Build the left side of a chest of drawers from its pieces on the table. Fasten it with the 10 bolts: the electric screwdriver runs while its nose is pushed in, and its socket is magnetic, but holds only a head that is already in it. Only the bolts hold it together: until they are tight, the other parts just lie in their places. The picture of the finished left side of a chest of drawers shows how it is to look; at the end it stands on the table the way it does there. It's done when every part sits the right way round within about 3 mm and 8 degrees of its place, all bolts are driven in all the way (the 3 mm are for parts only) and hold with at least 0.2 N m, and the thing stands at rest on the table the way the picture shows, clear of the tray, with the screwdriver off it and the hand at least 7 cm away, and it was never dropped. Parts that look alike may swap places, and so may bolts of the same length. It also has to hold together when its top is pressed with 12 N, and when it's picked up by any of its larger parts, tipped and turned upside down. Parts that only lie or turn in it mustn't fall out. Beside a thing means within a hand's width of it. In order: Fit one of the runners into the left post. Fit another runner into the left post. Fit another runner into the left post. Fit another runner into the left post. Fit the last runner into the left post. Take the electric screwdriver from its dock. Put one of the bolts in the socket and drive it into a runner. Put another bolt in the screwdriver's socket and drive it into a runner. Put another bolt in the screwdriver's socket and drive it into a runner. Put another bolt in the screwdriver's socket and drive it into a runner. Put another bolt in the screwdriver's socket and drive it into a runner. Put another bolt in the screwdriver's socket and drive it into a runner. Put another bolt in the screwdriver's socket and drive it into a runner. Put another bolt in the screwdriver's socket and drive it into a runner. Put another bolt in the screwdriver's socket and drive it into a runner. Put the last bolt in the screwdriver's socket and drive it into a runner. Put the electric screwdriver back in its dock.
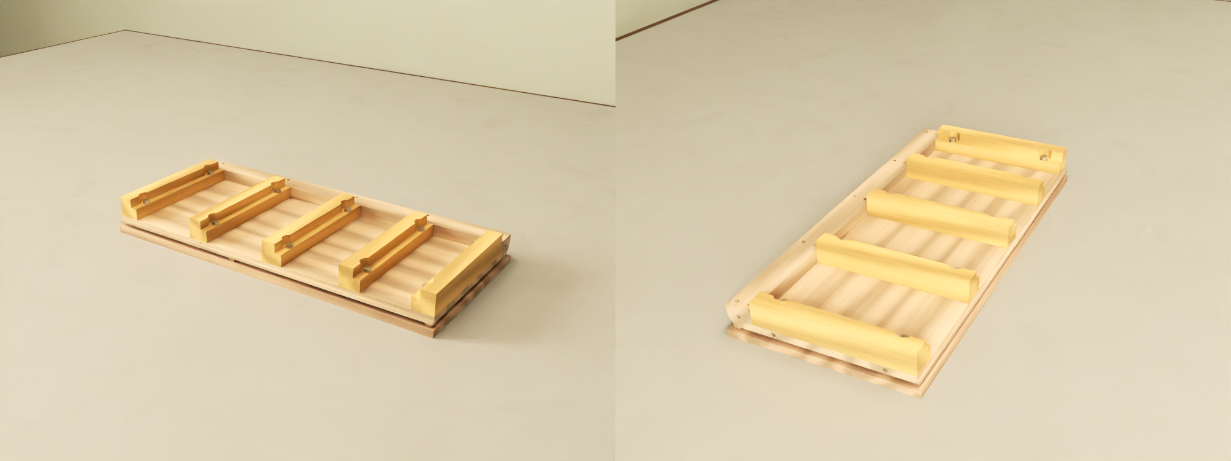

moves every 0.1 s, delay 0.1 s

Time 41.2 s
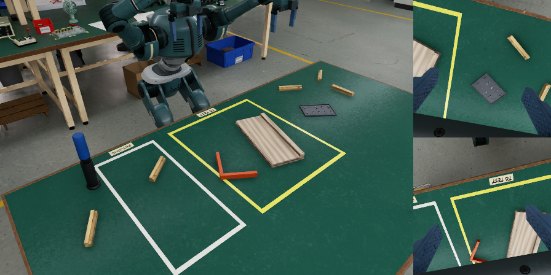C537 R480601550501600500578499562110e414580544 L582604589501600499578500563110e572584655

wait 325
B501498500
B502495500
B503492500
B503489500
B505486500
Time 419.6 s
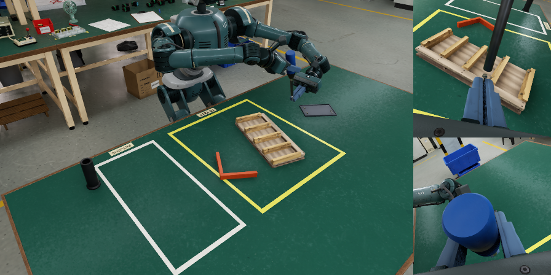C537 R585623527585539535533512406035e464607511 L588660533435543438431499572002e617638642

R500502500
R500501500
R500500500
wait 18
R500500500
R501500499
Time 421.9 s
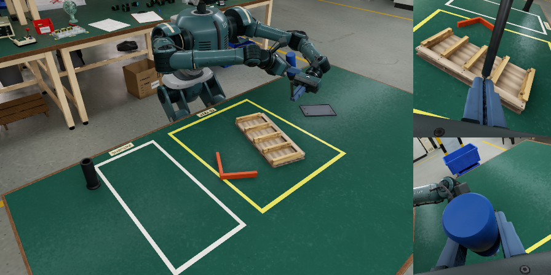C537 R585624527585539535533512406035e464608511 L588660533435543438431499572002e617638642

R501501498
hold
R501500499
R501500499
R500501500
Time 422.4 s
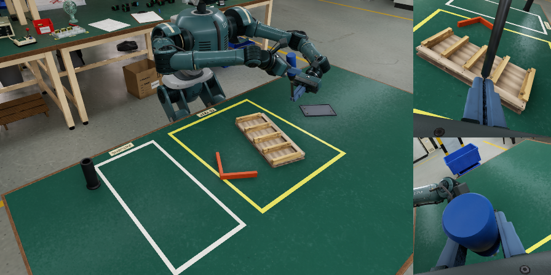C537 R586624527585539536533513407035e464608511 L589660533435543438431499572002e617638642

hold
R500502501
R500504502
R500505502
R501506503
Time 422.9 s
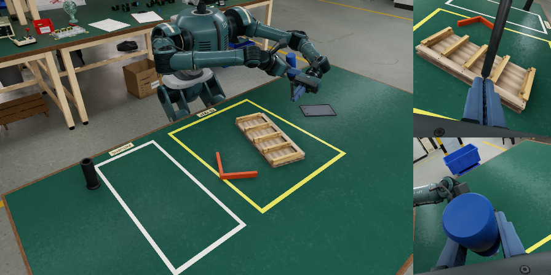C537 R586625527585538535533513406035e464608511 L589660533435544438431499572002e617638642

R502506502
hold
hold
hold
R500501501
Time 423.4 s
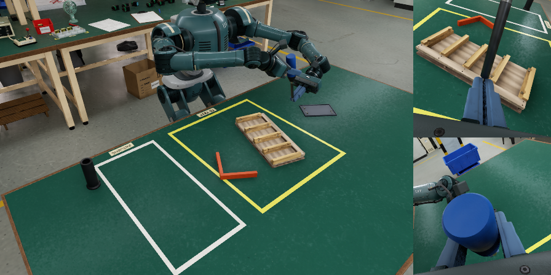C537 R586625527585539535533513406035e464609511 L589660533435544438431499572002e617638642

R500499501
R500499501
hold
hold
hold
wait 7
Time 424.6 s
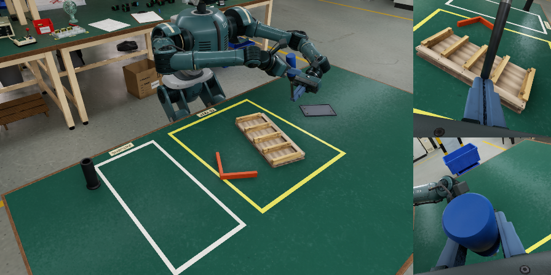C537 R586625527585539535533512406035e464608511 L589660533435543438431499572001e617638642

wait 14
L500499500500501500514
L500499500500501500513
hold
hold
hold
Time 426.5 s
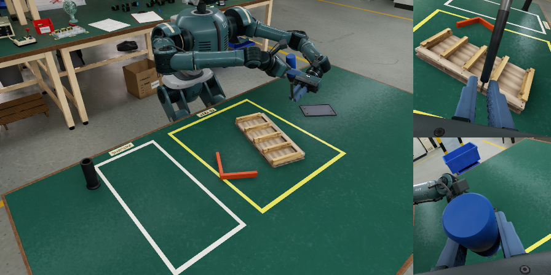C537 R586626527585539535533513406035e464609511 L588659533434543438431499573014e617637641

L502500502
R500498499 L505498504
R500499494500502501500 L508495508501499501500
R499501488499505503500 L512494511502498502500
R498502476497509505500 L516494513508495504500
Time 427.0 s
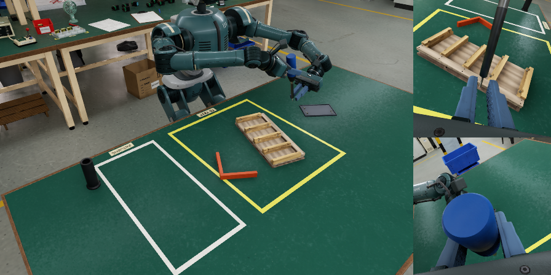C537 R586625526585540534532513406035e464608511 L590658535434543438431498572014e617637643

R498504464496512507500 L517496512516491508500
R498508454495516509500 L518500510525486512500
R498513450494519511500 L519504507532481515500
R497516448494519511500 L520505506535476517500
R497519450494519509500e514482510 L520506506536473517500
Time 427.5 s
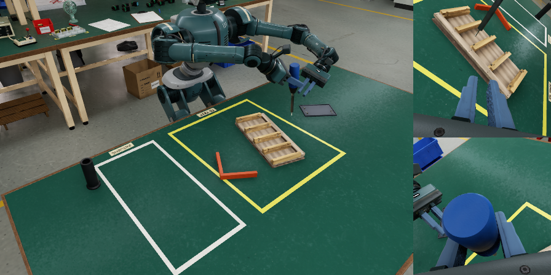C537 R585630506584554509505508400035e465598514 L600657540439554442421463549014e619630646

R499521460495515507500 L519507506535471516500
R500522471496511505500 L519507507534469515500e499478493
R500521484498507503500e510500502 L519507507533467514500
R499519494 L520508507532466513500e497481490
R499515499 L520509507531464512500
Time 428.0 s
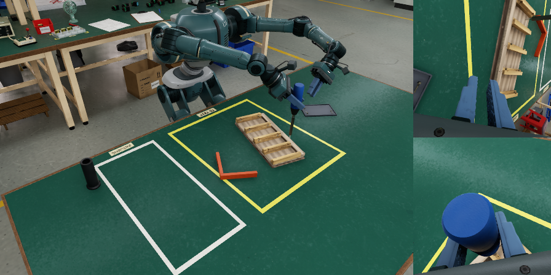C537 R584641486576564484480500402035e472594517 L612661543450573453434433467014e618619642

R499507500499500500500 L520505506529462510500
L519509507527462508500
L521510507526460507500
R500499500 L521510507525459506500
L520510507523458505500
